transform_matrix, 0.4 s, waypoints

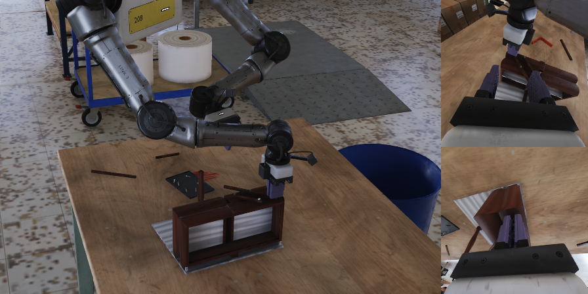R 553 -50 179, 0 1 -100, 83 -55 -1, 6. L 392 -4 274, 90 -25 -36, -27 -96 0, 54. Base. Camera 1321 -1506 1174, -49 74 -46, 83 56 2
right matrix: 0.552 0.834 -0.004 0.553 0.834 -0.552 0.009 -0.050 0.005 -0.008 -1.000 0.179; gripper: 0.006
left matrix: 0.350 -0.272 0.897 0.392 -0.102 -0.962 -0.252 -0.004 0.931 -0.003 -0.364 0.274; gripper: 0.054
base: 0.000 0.000 0.000

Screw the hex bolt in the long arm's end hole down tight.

right matrix: -0.321 0.947 -0.001 0.554 0.947 0.321 0.006 -0.050 0.005 0.001 -1.000 0.180; gripper: 0.021
left matrix: 0.349 -0.272 0.897 0.392 -0.102 -0.962 -0.252 -0.004 0.931 -0.003 -0.364 0.274
